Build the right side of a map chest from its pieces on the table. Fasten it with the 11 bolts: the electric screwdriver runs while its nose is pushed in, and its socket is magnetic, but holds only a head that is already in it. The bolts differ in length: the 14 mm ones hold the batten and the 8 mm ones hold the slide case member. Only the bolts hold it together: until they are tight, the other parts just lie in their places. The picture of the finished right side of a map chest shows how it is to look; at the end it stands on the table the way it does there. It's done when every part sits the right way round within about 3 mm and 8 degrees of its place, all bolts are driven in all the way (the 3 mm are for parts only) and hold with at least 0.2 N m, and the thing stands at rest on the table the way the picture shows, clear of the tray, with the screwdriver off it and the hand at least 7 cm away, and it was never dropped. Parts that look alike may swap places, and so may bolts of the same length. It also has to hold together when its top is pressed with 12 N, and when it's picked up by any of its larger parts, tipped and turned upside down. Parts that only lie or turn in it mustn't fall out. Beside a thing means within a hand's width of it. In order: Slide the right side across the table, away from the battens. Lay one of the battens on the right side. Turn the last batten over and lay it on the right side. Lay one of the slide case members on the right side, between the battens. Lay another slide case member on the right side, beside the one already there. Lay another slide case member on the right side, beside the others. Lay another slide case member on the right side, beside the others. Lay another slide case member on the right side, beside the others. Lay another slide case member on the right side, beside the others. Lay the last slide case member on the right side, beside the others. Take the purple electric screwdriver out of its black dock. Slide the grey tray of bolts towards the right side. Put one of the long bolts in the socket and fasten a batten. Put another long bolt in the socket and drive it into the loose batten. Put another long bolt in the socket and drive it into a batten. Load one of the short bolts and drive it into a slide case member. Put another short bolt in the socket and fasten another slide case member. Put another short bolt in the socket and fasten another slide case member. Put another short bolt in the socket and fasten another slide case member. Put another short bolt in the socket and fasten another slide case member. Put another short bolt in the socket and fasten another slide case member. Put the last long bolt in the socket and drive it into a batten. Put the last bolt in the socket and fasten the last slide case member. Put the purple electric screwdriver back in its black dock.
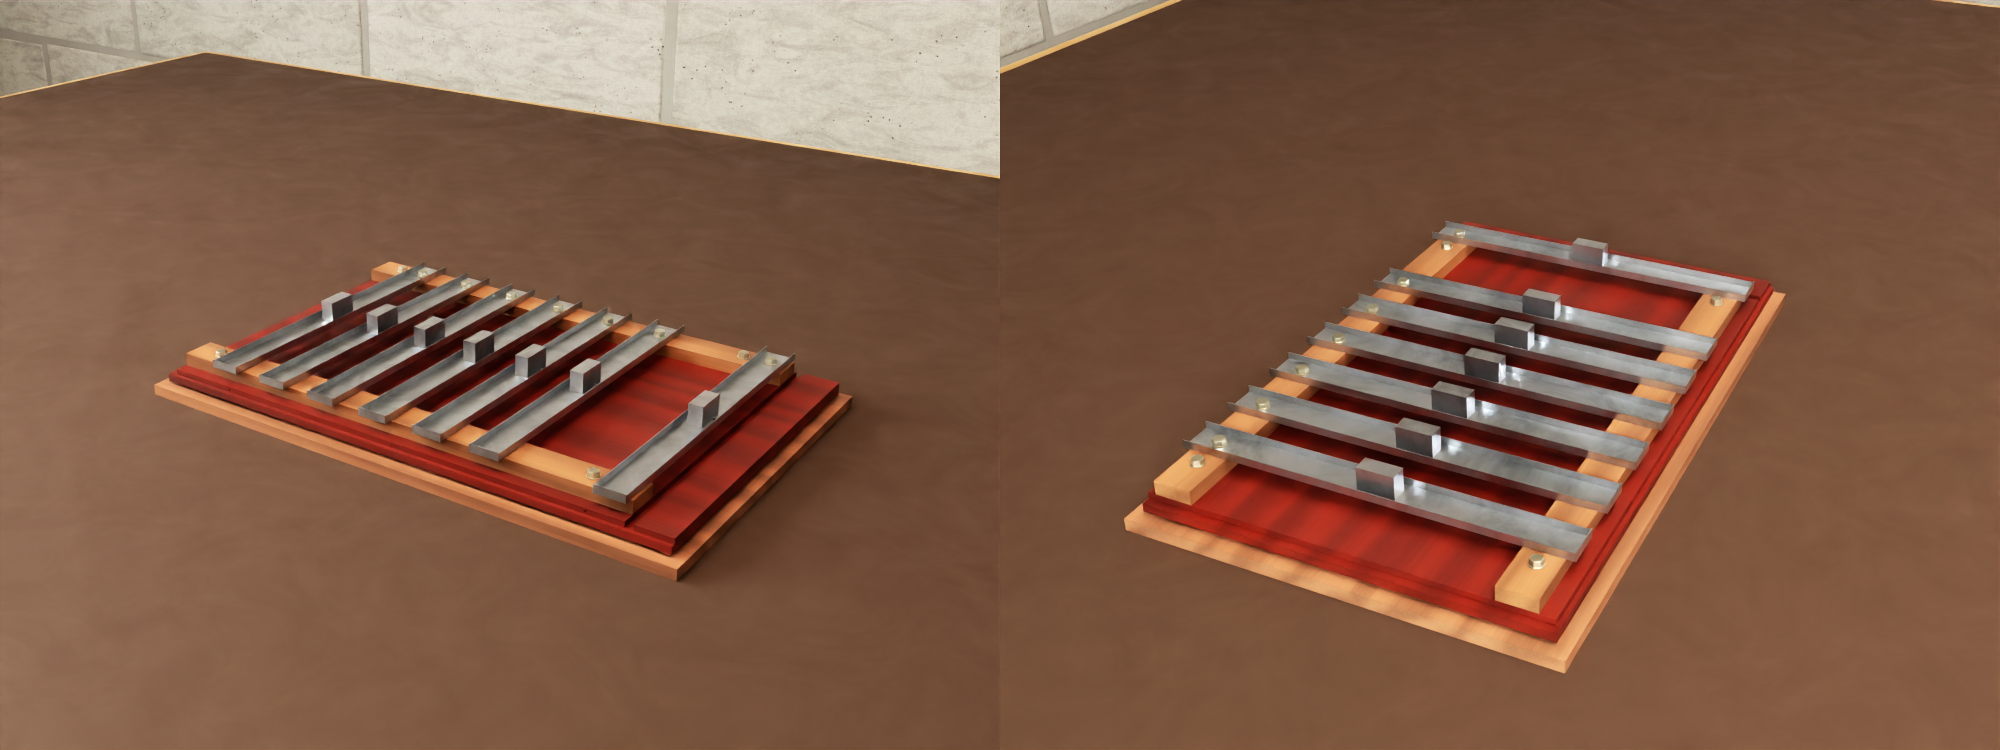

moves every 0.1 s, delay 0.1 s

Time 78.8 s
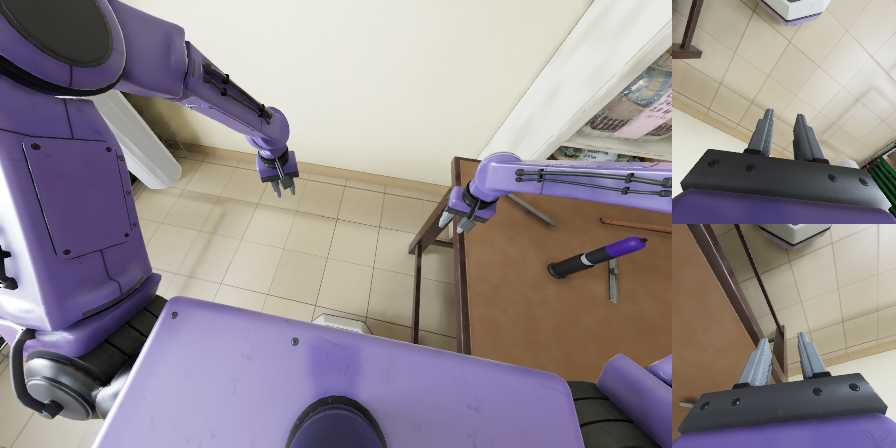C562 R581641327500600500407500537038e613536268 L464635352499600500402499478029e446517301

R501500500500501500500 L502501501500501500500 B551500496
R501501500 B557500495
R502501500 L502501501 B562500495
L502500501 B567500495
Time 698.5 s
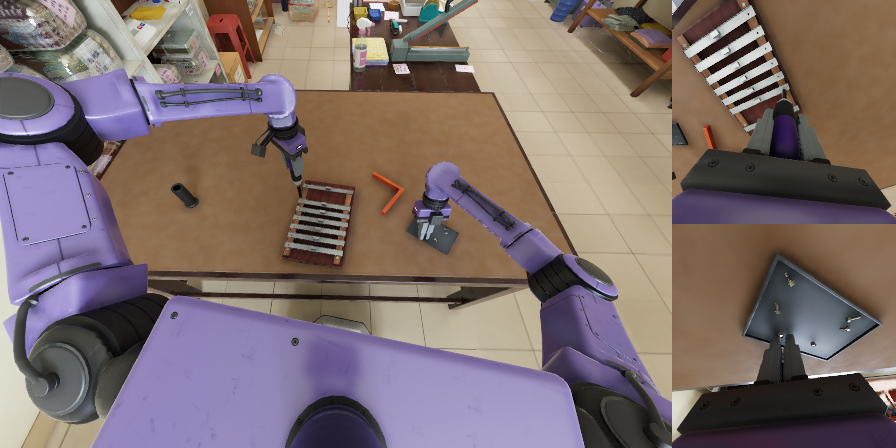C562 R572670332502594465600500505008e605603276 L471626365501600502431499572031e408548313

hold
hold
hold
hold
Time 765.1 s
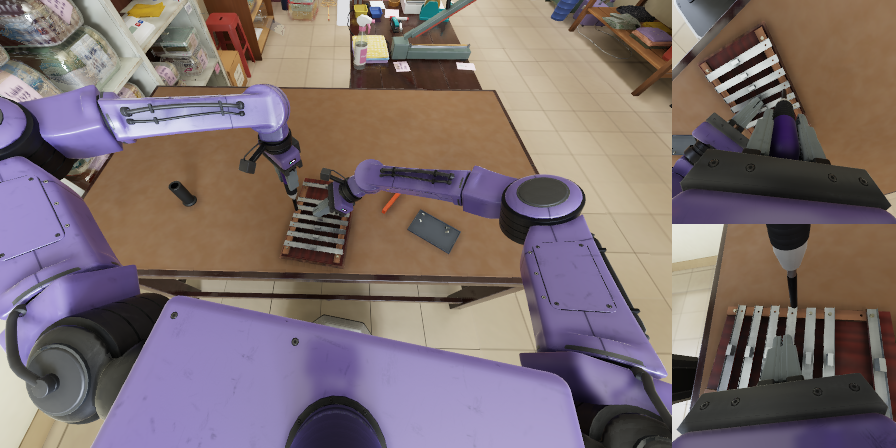C562 R484653345431572495493501600001e579576299 L469622350501600501431500573031e398550306

R501509500 L497509496
R501509500 L496511496
R500509499 L497511497
R500507499 L499510498
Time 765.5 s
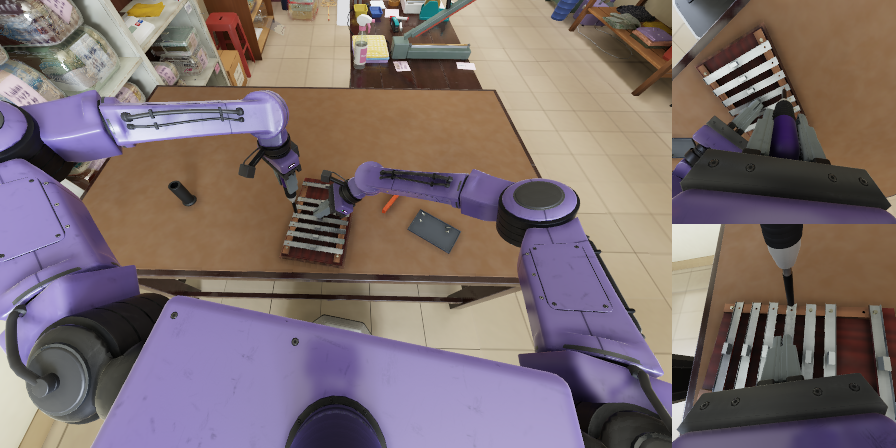C562 R485656345431572495493501600001e579578298 L468625349501600501431500573031e397551306

R500506499 L500509499
R500505500 L501506499
L501504500
R500502499
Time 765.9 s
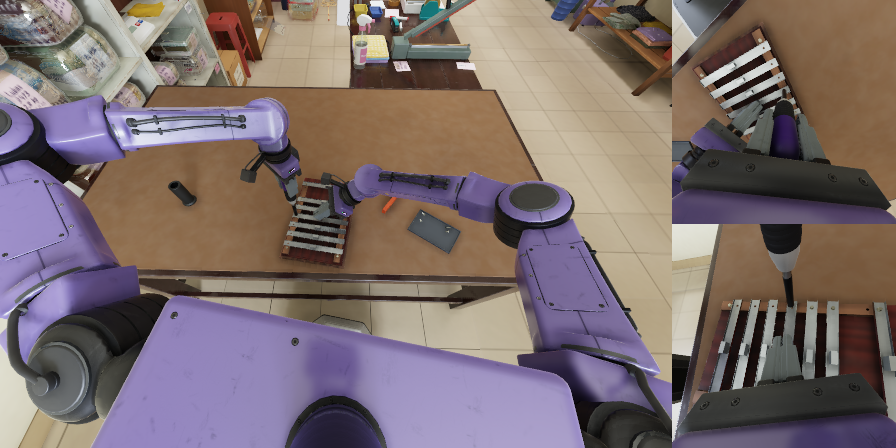C562 R485658345431572495493501600001e579579298 L468628348501600501431500573031e397552306

hold
hold
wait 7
R501502500 L499499500
hold
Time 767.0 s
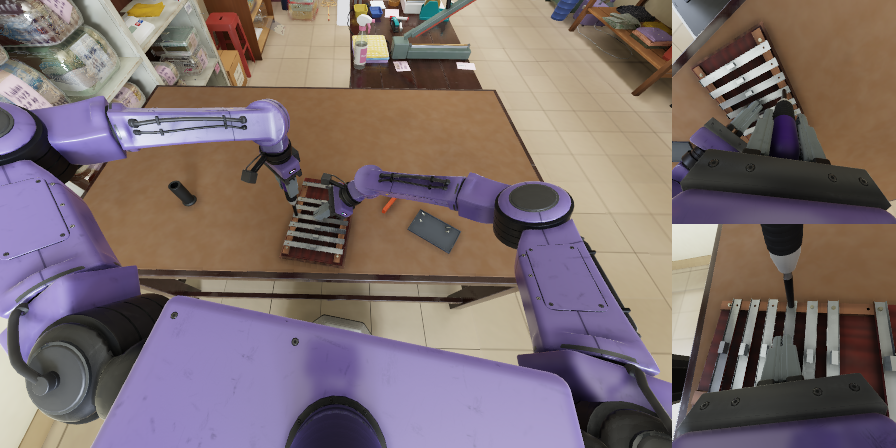C562 R485658344431572495493501600001e579580298 L468628348501600501431500573031e397552307

R501503500 L499501500
L500502500
L500503500
L500503500
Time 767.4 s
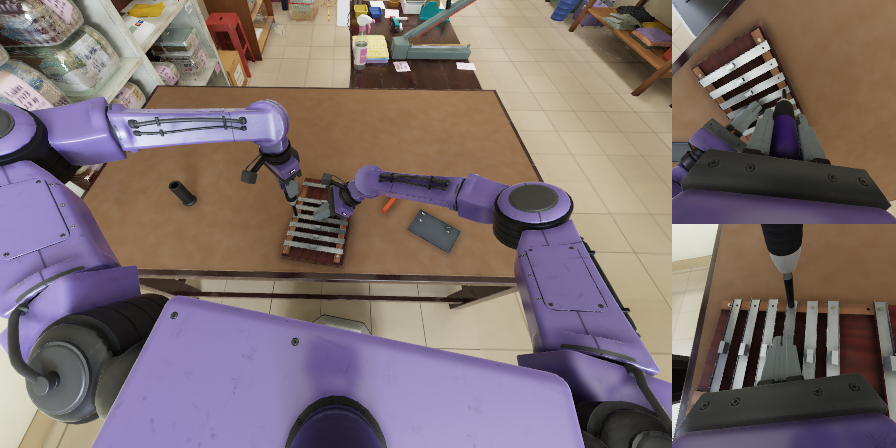C562 R485658345431572495493500600001e579580299 L468629349501600501431500573031e397552307

hold
L500504500
hold
L500504500
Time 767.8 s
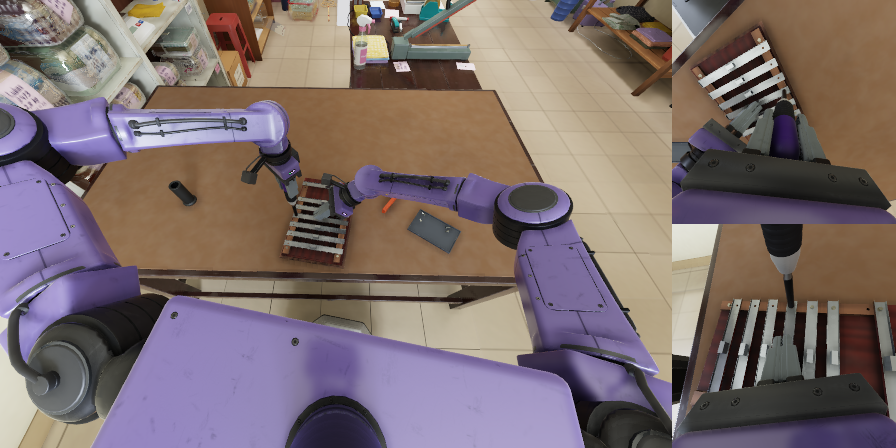C562 R485658345431572495493500600001e579580299 L468629349501600502431500573031e397552307

hold
hold
hold
hold
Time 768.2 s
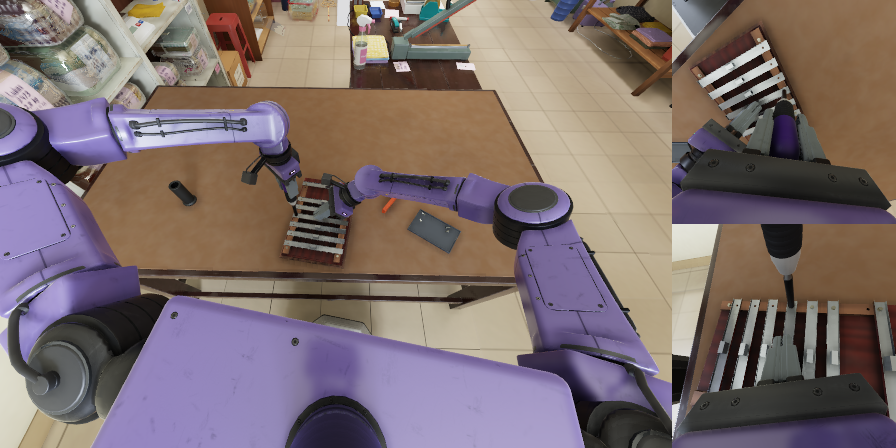C562 R485658345430572495493500600001e579580299 L468629349501600502431500573031e397552307

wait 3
L500503500
hold
L500504500
hold
hold
L500504500
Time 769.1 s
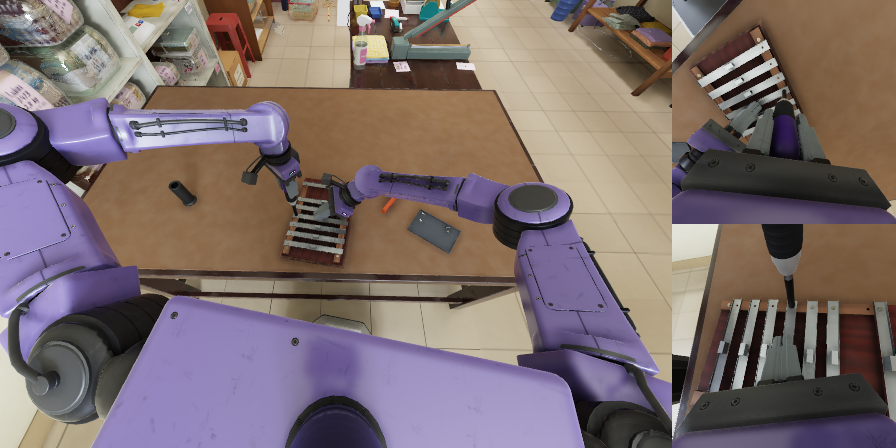C562 R485658345431572495493500600001e579580299 L468629349501600502431499573031e397552307

hold
L501504500
hold
hold
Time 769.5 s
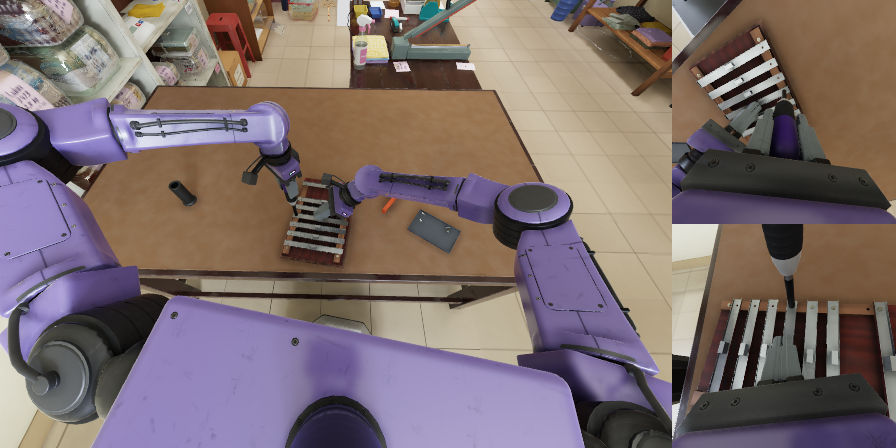C562 R485658345431572495493500600001e579580299 L468629349501600502431499573031e397552307

hold
hold
hold
hold
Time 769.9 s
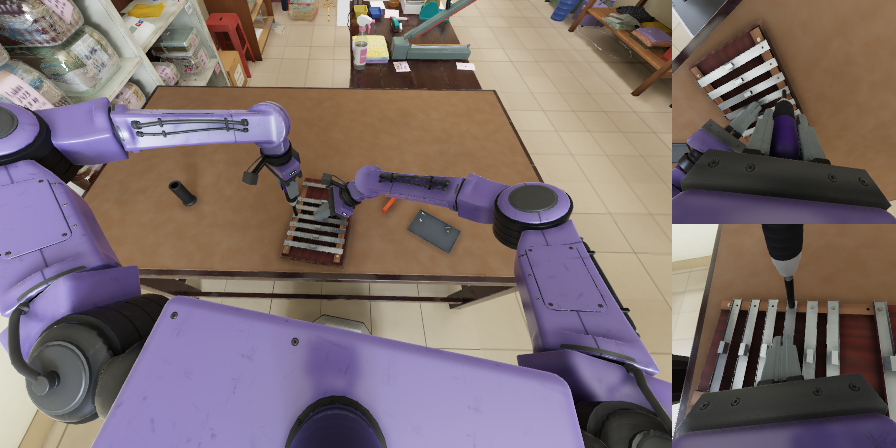C562 R485658345431572495493500600001e579580299 L468630349501600502431499573031e397552307

hold
L500504500
hold
hold
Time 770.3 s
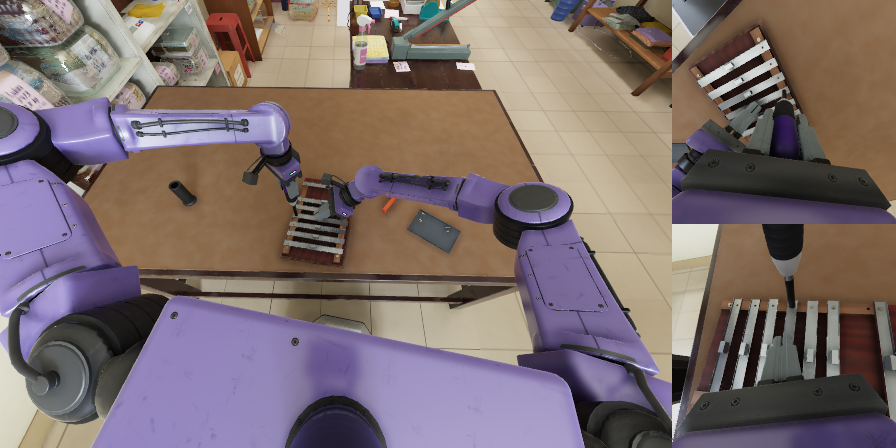C562 R485658345431572495493500600001e579580299 L468630349501600502431499573031e397552307

hold
L500504501
hold
L500505501
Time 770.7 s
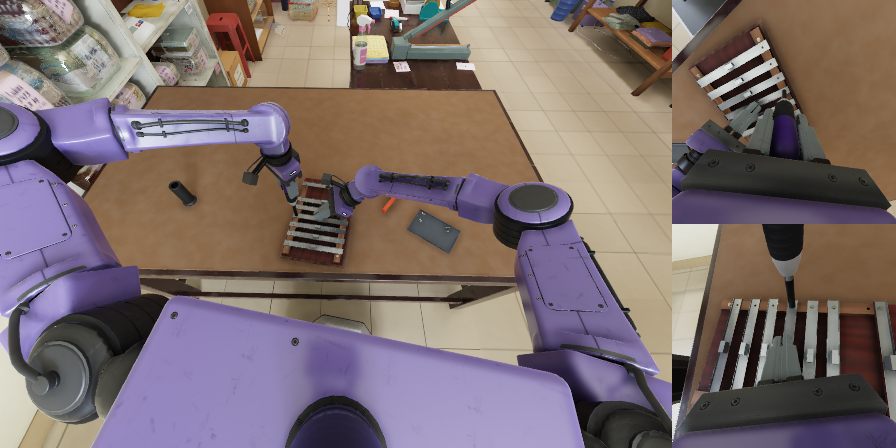C562 R485658345431572495493500600001e579580299 L468630349501600502431499573031e397552307

hold
hold
L500505500
hold
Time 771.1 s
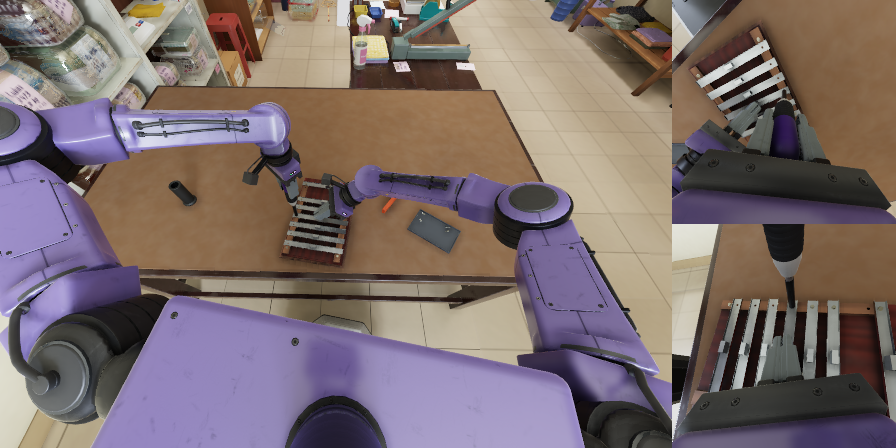C562 R485658345431572495493500600001e579580299 L468630349501600502431499573031e397552308

hold
L499504500
hold
hold
